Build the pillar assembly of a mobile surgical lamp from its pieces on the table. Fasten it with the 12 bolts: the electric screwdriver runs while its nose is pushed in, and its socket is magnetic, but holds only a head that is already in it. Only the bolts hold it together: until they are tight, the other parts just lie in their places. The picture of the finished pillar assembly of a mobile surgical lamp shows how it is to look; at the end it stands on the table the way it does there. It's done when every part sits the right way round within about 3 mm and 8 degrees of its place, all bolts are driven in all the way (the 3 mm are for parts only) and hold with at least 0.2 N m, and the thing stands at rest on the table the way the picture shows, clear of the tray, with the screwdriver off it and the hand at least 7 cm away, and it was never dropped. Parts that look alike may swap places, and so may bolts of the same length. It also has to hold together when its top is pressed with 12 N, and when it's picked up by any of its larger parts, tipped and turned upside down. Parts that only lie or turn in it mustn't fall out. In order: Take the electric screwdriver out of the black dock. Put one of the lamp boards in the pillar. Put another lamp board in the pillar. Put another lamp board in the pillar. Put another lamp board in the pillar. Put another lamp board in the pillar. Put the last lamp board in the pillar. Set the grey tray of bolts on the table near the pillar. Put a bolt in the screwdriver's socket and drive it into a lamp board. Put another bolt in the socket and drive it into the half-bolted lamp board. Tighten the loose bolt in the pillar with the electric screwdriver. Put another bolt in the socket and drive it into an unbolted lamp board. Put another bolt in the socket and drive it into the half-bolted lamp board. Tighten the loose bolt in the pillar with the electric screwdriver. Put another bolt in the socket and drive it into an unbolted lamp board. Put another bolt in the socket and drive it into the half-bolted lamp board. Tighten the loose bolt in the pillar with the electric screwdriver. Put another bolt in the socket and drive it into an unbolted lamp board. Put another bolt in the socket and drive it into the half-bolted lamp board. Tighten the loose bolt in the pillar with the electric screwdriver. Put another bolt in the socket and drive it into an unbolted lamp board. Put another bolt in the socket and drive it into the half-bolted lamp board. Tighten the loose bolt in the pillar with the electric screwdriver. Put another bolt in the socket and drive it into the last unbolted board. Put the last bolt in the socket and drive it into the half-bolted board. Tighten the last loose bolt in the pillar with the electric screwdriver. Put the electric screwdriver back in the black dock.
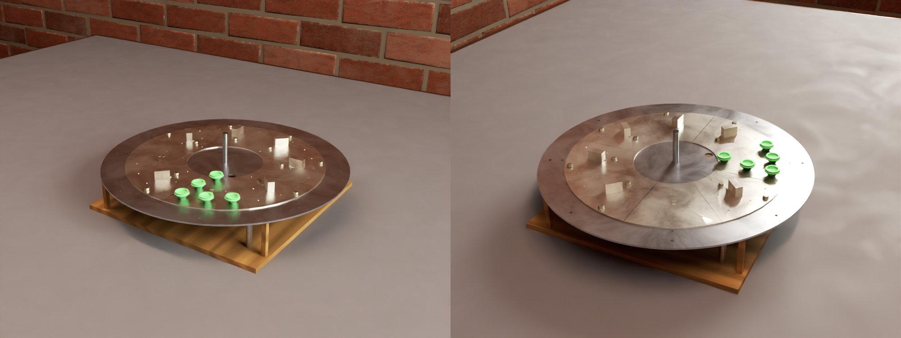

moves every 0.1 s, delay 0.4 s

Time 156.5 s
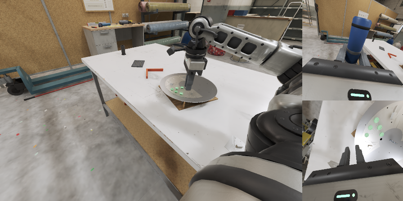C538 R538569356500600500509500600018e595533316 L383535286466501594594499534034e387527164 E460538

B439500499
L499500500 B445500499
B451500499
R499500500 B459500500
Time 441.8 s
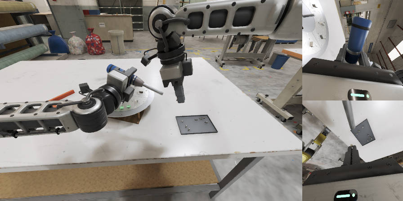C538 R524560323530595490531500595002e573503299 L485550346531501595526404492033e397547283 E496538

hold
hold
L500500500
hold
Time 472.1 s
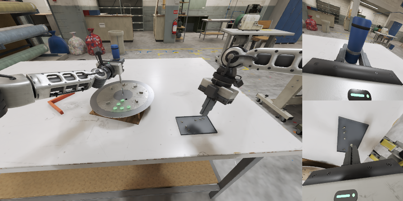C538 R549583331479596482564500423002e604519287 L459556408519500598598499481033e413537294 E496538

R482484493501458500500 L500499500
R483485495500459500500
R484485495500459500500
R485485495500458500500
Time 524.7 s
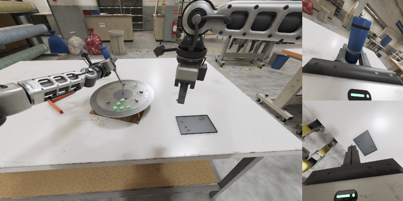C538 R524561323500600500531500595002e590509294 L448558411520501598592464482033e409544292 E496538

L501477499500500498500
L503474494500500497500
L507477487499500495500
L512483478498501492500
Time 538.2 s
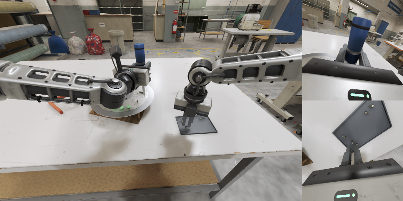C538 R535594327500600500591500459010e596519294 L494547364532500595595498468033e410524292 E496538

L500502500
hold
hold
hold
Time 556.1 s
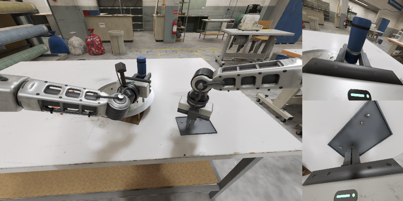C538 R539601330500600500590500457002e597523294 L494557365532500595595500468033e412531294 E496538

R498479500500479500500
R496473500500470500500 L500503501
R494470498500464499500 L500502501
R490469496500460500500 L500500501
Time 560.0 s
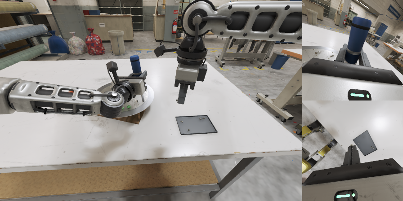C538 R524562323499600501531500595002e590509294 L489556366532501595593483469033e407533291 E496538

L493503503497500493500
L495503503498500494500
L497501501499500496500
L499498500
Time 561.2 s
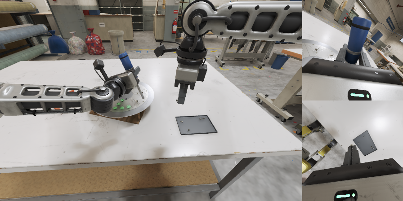C538 R524563323500600501531500595002e590510294 L483553368532501595587460471033e401534287 E496538

L499505475491500471500
L499505475491500471500
L501505476491500473500e495519494
L504505477492500475500
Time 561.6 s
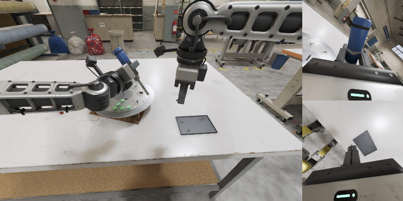C538 R523562323499600501531500595002e590509294 L483548360531501595573435477033e398537285 E496538

L508505480494500481500
L511504485496500486500
L514504490498500492500
L515503492
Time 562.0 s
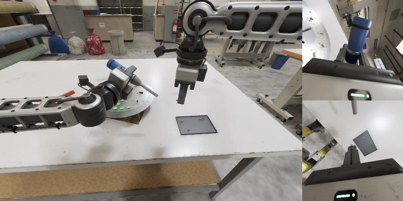C538 R524561323499600501531500595002e590509294 L483549350531501595540409488033e395545282 E496538

L512502495500500500500
L509502497
hold
L501500499
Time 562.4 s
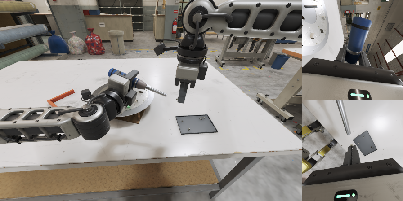C538 R524561323499600501531500595002e590508294 L488551344531500595523403493033e399550284 E496538

hold
hold
hold
hold
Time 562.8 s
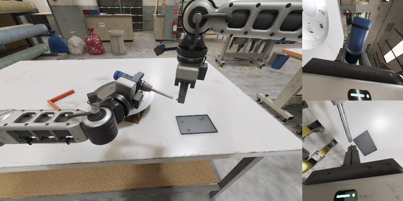C538 R524561323499600501531500595002e590508294 L491552343531501595523403493033e401551286 E496538

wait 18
R498500500
R496500501
R495499502
R495497502
R495497501
R496498501
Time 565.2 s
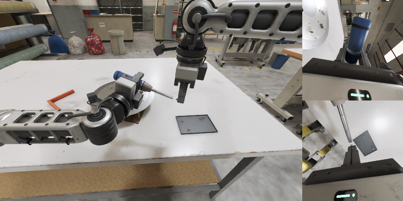C538 R523561323499600501531500595002e589508294 L491552343531501595523403493033e401551286 E496538

R497499501
R497499501
R496499501
R495499501 L502500499
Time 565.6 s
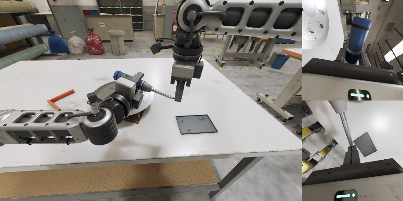C538 R521560324500600501531500595002e587508295 L490552343531501595523403493033e401551286 E496538

R494498501
R494498501
hold
R496498501
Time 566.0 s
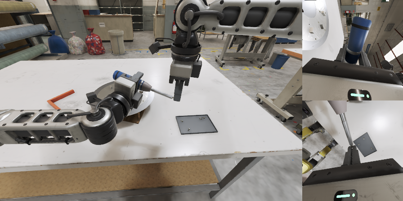C538 R520560324500600500532500595002e586508295 L490551343531501595523403493033e401551285 E496538

R496498501
hold
R499499499
R501499499
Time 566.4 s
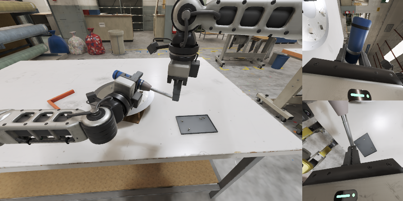C538 R519560325501600500531500595002e585508296 L490551343531500595522403493033e401551285 E496538

R502501499
R502501499
hold
hold
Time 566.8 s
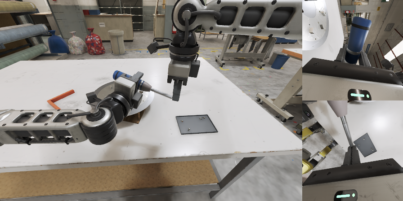C538 R520560324500600500532500595002e586508295 L490551343531501595523403493033e401551285 E496538

hold
hold
hold
hold
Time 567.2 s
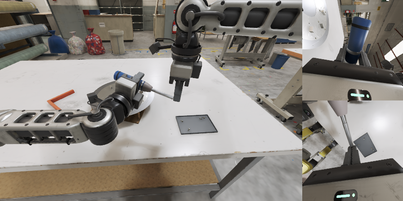C538 R520560324499600501531500595002e587508295 L491552343531501595523403493033e402551286 E496538

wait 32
R500500500500500500516
hold
hold
hold
hold
hold
hold
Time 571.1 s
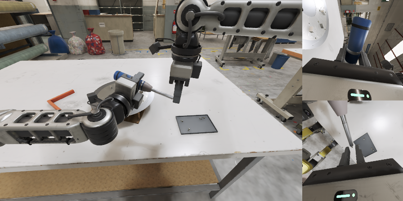C538 R520560324499600501531500595018e587508295 L491552343531501595523403493033e402551286 E496538

hold
R501500499
R503502498500502500500 L498499500
R506505498500504500492 L496498502500500501500e496494498
R509509498500511500500 L493497505501500505500
R511514498500520500500 L491496509503499510500
R511520498500529500500 L491495513505499517500
R511523498499537500500e509503496 L493492517507500523500
R511525499500542500500 L494491520509500527500
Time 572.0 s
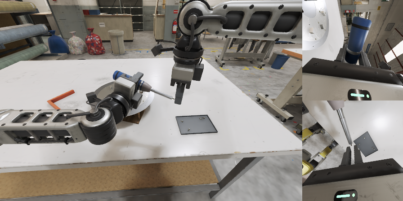C538 R523563323499600501539500592010e589509294 L489552344531501595526404492033e400550285 E496538

R511526500500544500500 L495491520509499530500
R511527500500545500500 L496492521509499531500e503473504
R511527500500545500500 L496492521509500530500
R511526500500545500500 L494492521510500530500
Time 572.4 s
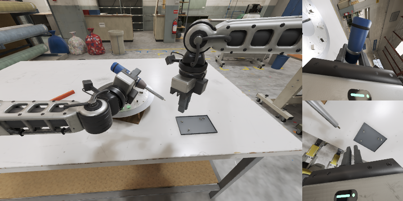C538 R527573323500600501579500561010e593511293 L486549351531501595555418483033e398542285 E496538

R511526500500545500500 L494492521509499531500
R510524500500542500500 L495493519509499529500e508476503
R508521499500537500500e502505498 L496497517508499526500
R506516499500528500500 L497504513506500520500
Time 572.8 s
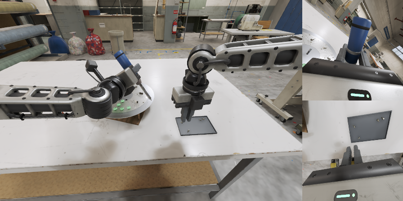C538 R532585323500600500600500500010e596515292 L484548360530501596585453474033e400533287 E496538

R504510500500519500500 L497510509504500514500
R502505501500511500500 L498514505503500508500
L499517502501500504500
L499513500
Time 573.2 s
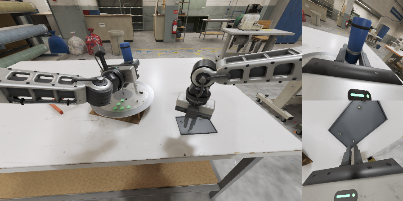C538 R536593323500600500586500449010e597516292 L482545367529501596596491472033e403524288 E496538

L500507499
L500504499
hold
hold
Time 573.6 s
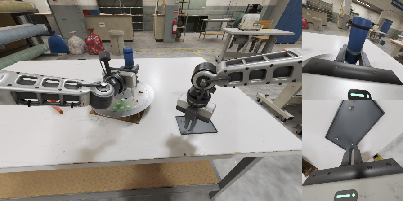C538 R536594323500600500580500441010e597517292 L481551369528501596596500472033e404527289 E496538

hold
hold
hold
hold
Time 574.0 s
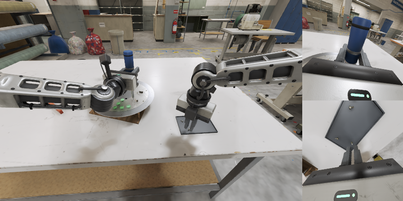C538 R536594323500600500581500441010e597517292 L481552368528501596596500472033e404527289 E496538

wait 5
R501501501
R502502502500501500500
R504503504500502500500
R505504506500502500500
R505505506500502500500
R504505506500503500500
R503504504
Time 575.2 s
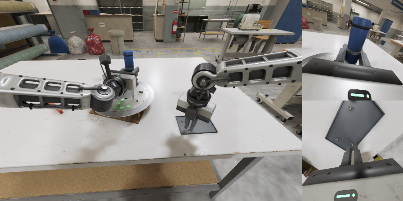C538 R537595324500600500580500440010e597517292 L481552368528501596596500472033e404527289 E496538

R501503502
R500504500
R500505500
R500506500
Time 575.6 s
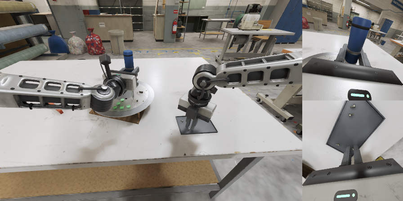C538 R539597326500600500578500437010e598518292 L481552368528501596596500472033e404527289 E496538

R501505501
R501503500
R500501500
hold
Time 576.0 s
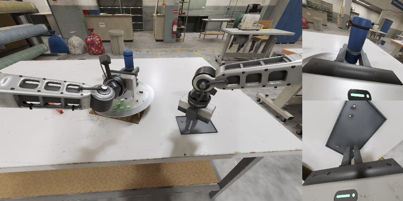C538 R539599326500600500578500437010e597519293 L481552368528501596596500472033e404527289 E496538

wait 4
R500501500
R500501500500500500497
hold
hold
hold
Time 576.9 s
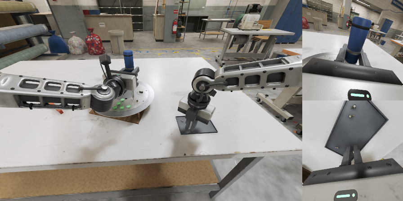C538 R539600327500600500578500437010e597520293 L481552368528501596596500472033e404527289 E496538

hold
hold
hold
hold
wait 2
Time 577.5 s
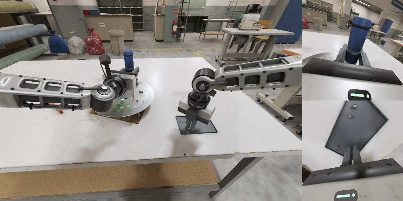C538 R539600327500600500578500437007e597520293 L481552368528501596596500472033e404527289 E496538

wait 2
R500500500
R500498500
R500497500
R500495503
R500495506
R500497509
R500499510
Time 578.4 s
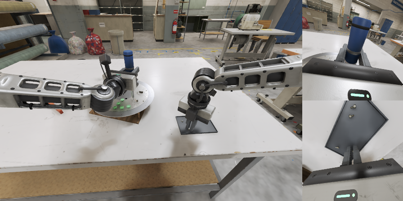C538 R539599327500600500578500437007e597520293 L481552368528501596596500472033e404527289 E496538

R500502510
R500504507
R500504504
R500503501500500500505
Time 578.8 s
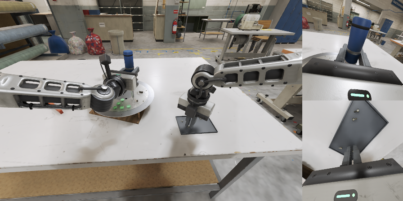C538 R539598330501600500578500437007e596520293 L481552368528501596596500472033e404527289 E496538

R500502500
hold
R500501500
hold
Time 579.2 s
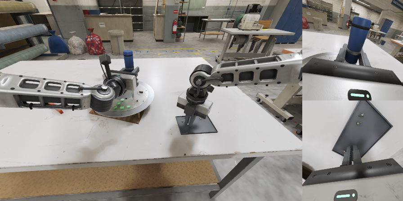C538 R539599332500600500578500437012e595520294 L481552368528501596596500472033e404527289 E496538

hold
hold
hold
hold
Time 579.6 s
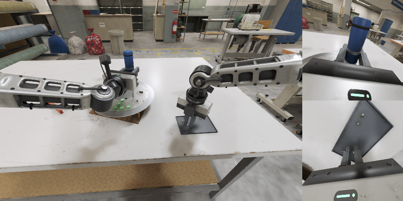C538 R539600332500600500578499437012e595521294 L481552368528501596596500472033e404527289 E496538

hold
hold
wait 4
R500499500
R500497500
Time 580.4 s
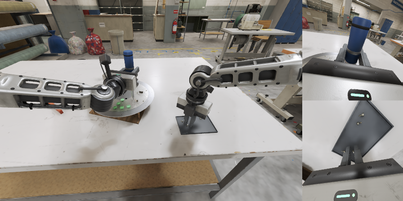C538 R539600332500600500578499437012e595521294 L481552368528501596596500472033e404527289 E496538

R500494500
R500493499
R500492499
R500493500
R499494500
R498495498500500500503
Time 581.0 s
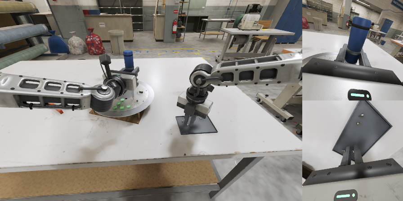C538 R539598332501600500578499437012e596520294 L481552368528501596596500472033e404527289 E496538

R496496495
R495497494500500500495
R494498493e498495500
R495499494
